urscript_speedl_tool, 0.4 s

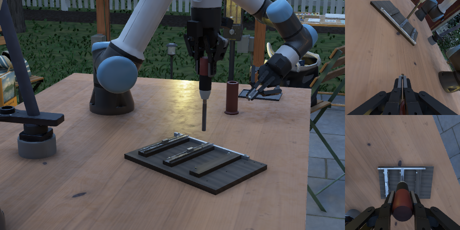R 86 319 1376, 2 100 1, 72 0 -69, 31. L 254 474 1669, -67 57 -48, -73 -61 30, 2. Camera 1324, 0 31 95, 100 0 0

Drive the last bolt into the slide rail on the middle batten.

speedl(in_tool([0.119, -0.017, -0.067, 0.00, 0.00, 0.00]), a=5) # right
rq_move(225) # right
speedl(in_tool([0.153, 0.008, 0.157, -0.42, 0.55, 0.95]), a=5) # left
rq_move(255) # left
